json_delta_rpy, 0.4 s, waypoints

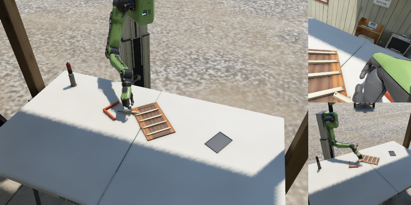R 579 -394 74, 30 8 -95, 67 -73 15, 7, tips 18 31 107, 18 63 108, 6 43 74, -10 40 66. Base. Camera 1743 -926 1197, -65 39 -65, 52 85 -1

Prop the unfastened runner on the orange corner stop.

{"arm": {"position": {"x": -34.6, "y": -7.2, "z": -51.5}, "rotation": {"roll": -1.3, "pitch": 13.5, "yaw": 0.3}, "thumb": {"thumb_x": -0.1, "thumb_y": 0.0, "thumb_z": 0.4}, "index": {"index_x": -0.2, "index_y": -0.2, "index_z": 0.2}, "middle": {"middle_x": 0.0, "middle_y": 0.1, "middle_z": 0.2}, "ring": {"ring_x": 0.0, "ring_y": 0.1, "ring_z": 0.1}}, "base": {"forward": 0.3, "left": 0.0, "turn_left": 0.0}}
